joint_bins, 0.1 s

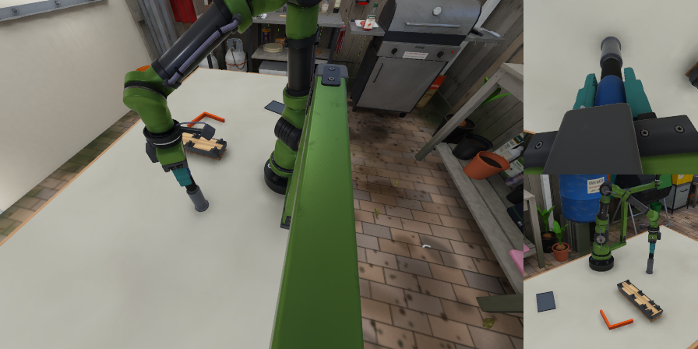R joints -49 1 -14 120 -18 66 -18, 265 193 172, 5 3 -100, 59 -81 0, 35. Camera -3 427 540, 14 -60 -78, -97 -23 0

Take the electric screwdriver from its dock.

128 128 128 128 128 128 128 0
